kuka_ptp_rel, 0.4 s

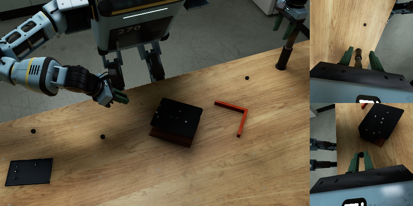R joints 97 69 -70 130 -72 56 -39, 393 -164 132, -1 69 -73, 100 1 0, 15. L joints 122 95 -72 114 -75 105 -63, 359 485 224, 0 -13 -99, -100 -7 1, 49. Torso joints 352. Camera 1156 -321 1022, -61 22 -77, 35 94 -1

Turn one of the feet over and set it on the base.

R: PTP_REL {A1 -9.50, A2 -8.37, A3 4.43, A4 -5.70, A5 12.21, A6 -14.19, A7 -12.79}
R: GRIP(8.6)
L: PTP_REL {A1 -4.79, A2 -3.26, A3 -1.68, A4 3.57, A5 13.07, A6 -15.27, A7 5.04}
L: GRIP(41.0)
SET_torso({t1 3.1})
